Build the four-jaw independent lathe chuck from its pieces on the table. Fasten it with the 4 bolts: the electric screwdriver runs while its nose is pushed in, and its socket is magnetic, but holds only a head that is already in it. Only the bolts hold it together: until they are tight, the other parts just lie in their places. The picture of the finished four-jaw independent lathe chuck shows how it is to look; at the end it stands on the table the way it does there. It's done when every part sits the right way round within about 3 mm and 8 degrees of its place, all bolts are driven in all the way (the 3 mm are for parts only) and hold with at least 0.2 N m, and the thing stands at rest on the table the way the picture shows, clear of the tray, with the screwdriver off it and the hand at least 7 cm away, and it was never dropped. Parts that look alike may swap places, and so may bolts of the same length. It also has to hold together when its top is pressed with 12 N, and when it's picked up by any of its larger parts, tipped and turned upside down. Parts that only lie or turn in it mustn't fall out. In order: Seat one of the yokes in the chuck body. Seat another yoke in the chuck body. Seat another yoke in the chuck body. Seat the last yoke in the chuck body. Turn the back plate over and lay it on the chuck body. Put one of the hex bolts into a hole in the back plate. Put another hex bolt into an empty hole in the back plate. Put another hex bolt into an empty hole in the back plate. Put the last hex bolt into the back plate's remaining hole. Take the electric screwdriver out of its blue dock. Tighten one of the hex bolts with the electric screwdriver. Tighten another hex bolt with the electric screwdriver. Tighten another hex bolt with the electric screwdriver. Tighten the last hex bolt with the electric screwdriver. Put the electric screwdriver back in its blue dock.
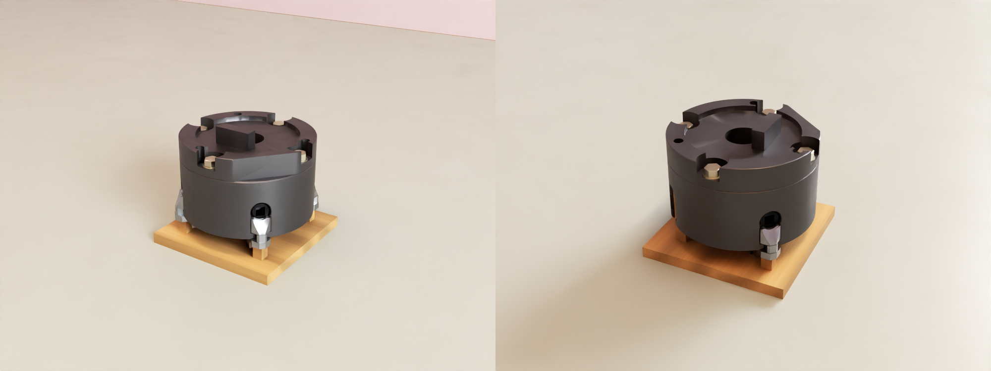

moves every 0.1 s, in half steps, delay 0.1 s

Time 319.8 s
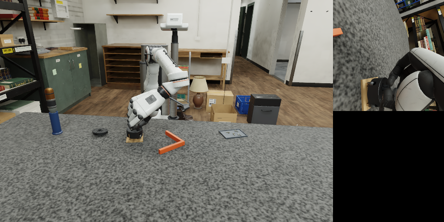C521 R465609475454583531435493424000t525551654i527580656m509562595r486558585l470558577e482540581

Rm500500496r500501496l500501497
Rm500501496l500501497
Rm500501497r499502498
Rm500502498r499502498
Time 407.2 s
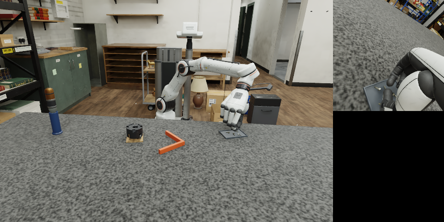C521 R584617486499600497440497420000t524552655i526582657m509562605r486557594l470556585e533561595

R505506497
R505506497
R505504497
R507504496500500500500
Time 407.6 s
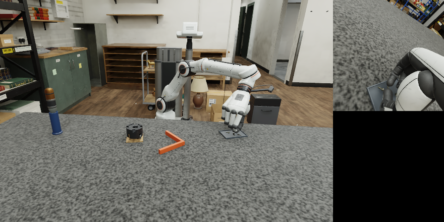C521 R586619485498600497440497420000t524552655i526582657m509562605r486557594l470556585e534563594

R507506496
R507506496
R505504497
R504504498
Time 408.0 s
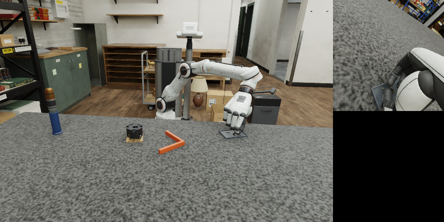C521 R588621484498600497440497420000t524552655i526582657m509562605r486557594l470556585e536565592

R502506499
R500508500
R498508501
R498506501
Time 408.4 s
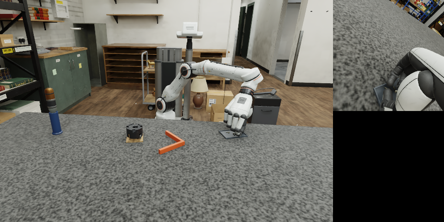C521 R588623483498600497440497420000t524552655i526582657m509562605r486557594l470556585e536565592

R498498501
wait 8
R497500504
R497502504
hold
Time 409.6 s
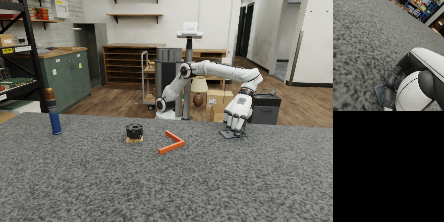C521 R588623484498600497440496420000t524552655i526582656m509562606r486557594l470556585e536565592

R499504503
R498498501
Ri500500501
hold
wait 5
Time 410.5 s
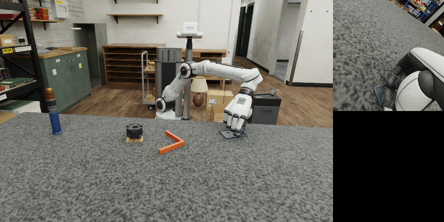C521 R588623483498600497440497420000t524552655i526581657m509562606r486557594l470556585e536565592

hold
R502498504
R504498507
R505500509
R502498508
R501498506
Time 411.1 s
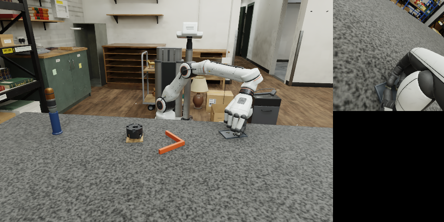C521 R589623485498600497440497420000t524552655i526582657m509562606r486557594l470556585e536564593

R503498505
R503498505
hold
hold
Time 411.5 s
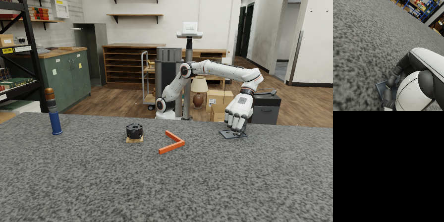C521 R589623485498600497440497420000t524552655i526582657m509562606r486557594l470556585e536564593

R498500501
hold
Rt500502500i500498500
Rt500505500i500494500
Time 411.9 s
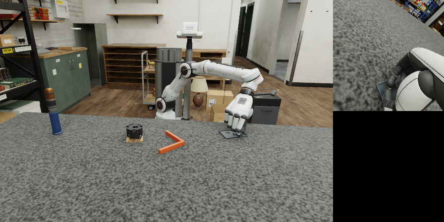C521 R589623485498600497440497420000t524552655i526581657m509562606r486557594l470556585e536564593

Rt500505500
Rt500505500i501494500
Rt500500499i500499499
R499500503t501502498i501496498m499500498r500500498l500500498
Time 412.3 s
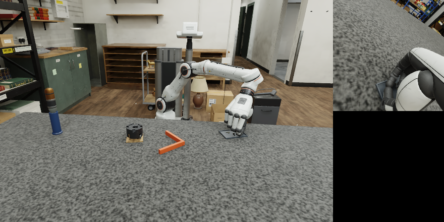C521 R589623485498600497440497420000t524557655i526576658m509562606r486557594l470556585e536564593

Rt501503498m500499495r500500496l501500496
R498500501r500500496
Ri500497499m500500495r500500496l501501496
Rm500500495r500500496l500500496
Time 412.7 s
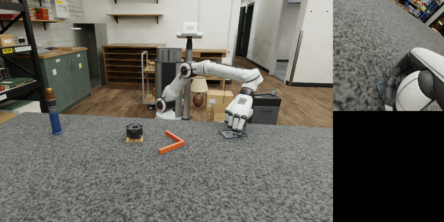C521 R589624485498600497440497420000t525557654i527575657m509561601r486557590l471556581e536564593

Rr500501496l500500497
R499500503m500500496r500501497l500501497
Rm500501497r500501497
Rr500502498
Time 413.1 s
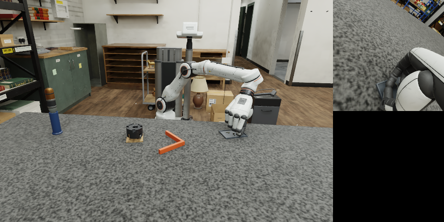C521 R589624485498600497440497420000t525557654i527574657m509562595r486558585l470557576e536564593

hold
R498498501
R498494501
R497488504
R497480506
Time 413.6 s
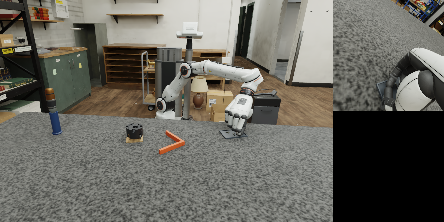C521 R589623485498600497440497420000t525557654i527574657m509563594r486560584l470557576e536564593

R491476509
R488476511
R484478513
R484480513
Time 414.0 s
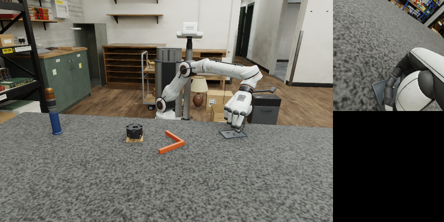C521 R588619487499600497440497420000t525557654i527574657m509563594r486560584l470557576e534562595

R489484508
R492490506
hold
hold
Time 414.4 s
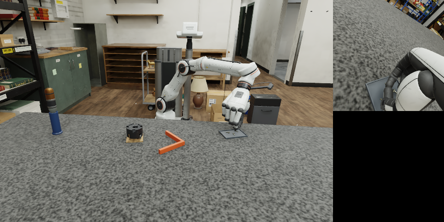C521 R586616489499600497440497420000t525557654i527574657m509563594r486560584l470557576e533561596

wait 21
Rt500503499
hold
hold
R496496500
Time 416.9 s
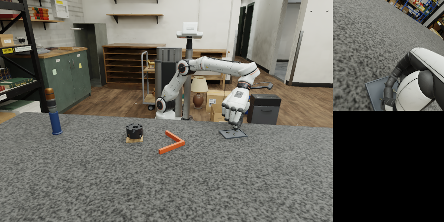C521 R586616489498600497440497420000t524557655i526574657m509563594r486560584l470557576e533561596

R484492500500504500500
R468488499500506500500
R449480498500510500500
R430474496500514500500
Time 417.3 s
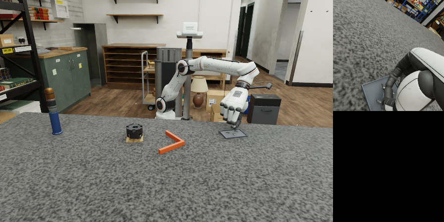C521 R581615488498600497437497422000t524557655i526574657m509563594r486560584l470557576e530560597

R417474497500518500500
R407474495500520500500
R404476494501520502500
R403478493499520503500
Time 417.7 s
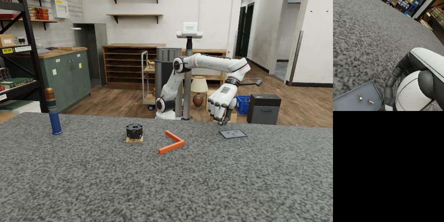C521 R565610487499600497429497430000t524557655i526574657m509563594r486560584l470557576e525557598

R404478494497520504500
R403478497497520504500
R403480497498520505500
R402484495497520506500
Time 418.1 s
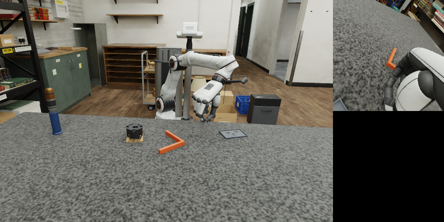C521 R542605485497600496418495443000t524557655i526574657m509563594r486560584l470557576e517554600

R404484494495518507500
R401480496496518509500
R398478495497518511500
R395476495497518511500
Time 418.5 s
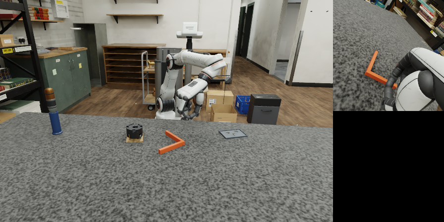C521 R520602483492599494411490455000t524557655i526574657m509563594r486560584l470557576e512553601

R395480495495518512500
R398488495494518514500
R398494495495518516500
R399498497495518516500
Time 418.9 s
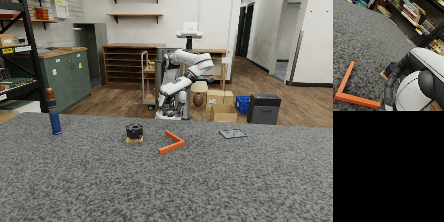C521 R497598481483598492407481467000t524557655i526574657m509563594r486560584l470557576e508552601

R399504497494518519500
R406508498497516520500
R419512498499514519500
R435514496498510517500
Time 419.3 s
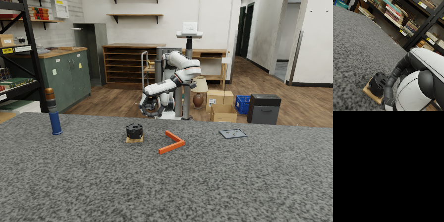C521 R476599480470595492407469480000t524557655i526574657m509563594r486560584l470557576e506553598

R454512499499508514500
R473510501
R489504501500502504500
hold
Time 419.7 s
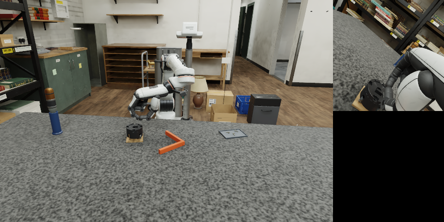C521 R467601480463593493409462484000t524557655i526574657m509563594r486560584l470557576e505554597

hold
hold
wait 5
R501500502
R503502501
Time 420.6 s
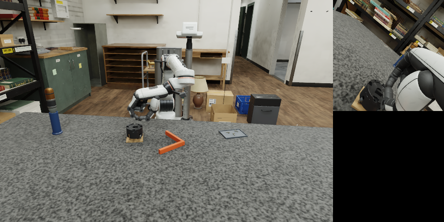C521 R466601480462592493409461485000t524557655i526574657m509563594r486560584l470557576e505554596

R504506500
R506506499
R506506499
R507504501
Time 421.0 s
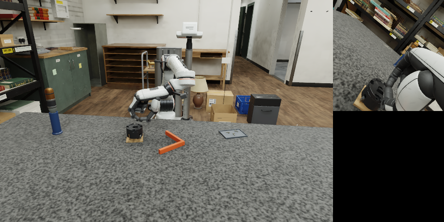C521 R468603479462592493409461485000t524557655i526574657m509563594r486560584l470557576e505554596

R507506501
R506508499500502500500
R505508497
R504506498
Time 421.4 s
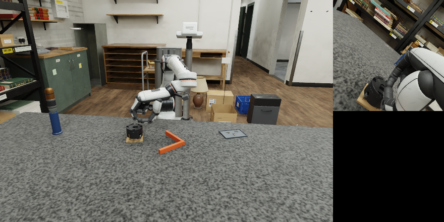C521 R469605479462592493409461485000t524557655i526574657m509563594r486560584l470557576e506555594

R504506500
R505508502
R504508503
R499508503
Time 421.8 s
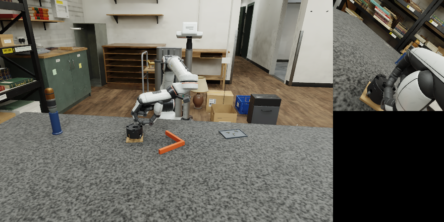C521 R471607478462592493409461485000t524557655i526574657m509563594r486560584l470557576e506555594

R498506501
R498504501
R499502503
R497502504
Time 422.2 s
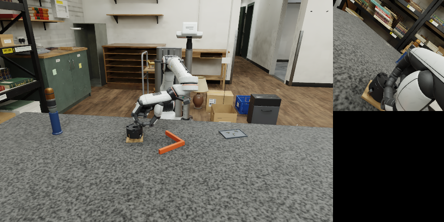C521 R471608478462592493409461485000t524557655i526574657m509563594r486560584l470557576e506555594

R499498503
hold
hold
hold
